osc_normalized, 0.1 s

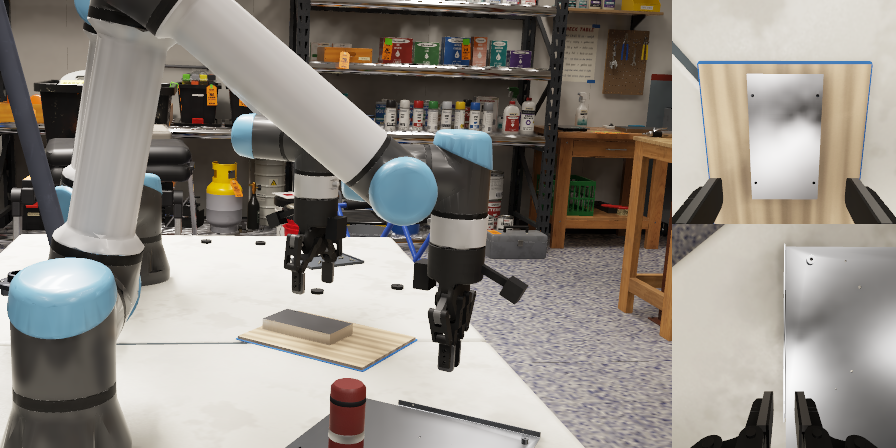R 549 -319 96, 0 0 -100, -57 -82 0, 16. L 400 26 100, 0 0 -100, 64 77 0, 85. Camera 232 -1391 485, 14 97 -19, 99 -13 4

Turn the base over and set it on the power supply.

[0.000, 0.001, -0.009, 0.000, 0.000, 0.000, 0.62, 0.000, 0.000, -0.006, 0.000, 0.000, 0.000, -1.00]
